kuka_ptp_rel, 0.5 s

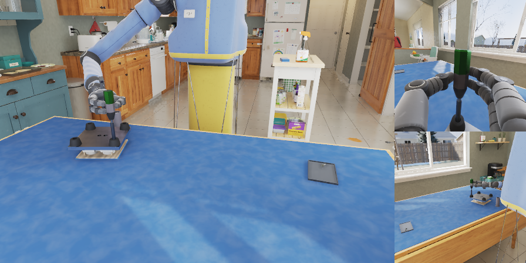R joints 26 50 -50 105 2 6 141, 849 -138 217, 70 72 0, 72 -70 0, 25, tips 0 -23 175, 15 25 178, -15 25 178. Torso joints 779. Base. Camera 1710 476 522, -88 -28 -38, -30 95 0

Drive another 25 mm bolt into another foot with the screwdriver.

PTP_REL {A1 0.00, A2 0.12, A3 0.10, A4 0.30, A5 -0.05, A6 -0.20, A7 0.06}
GRIP(10.5)
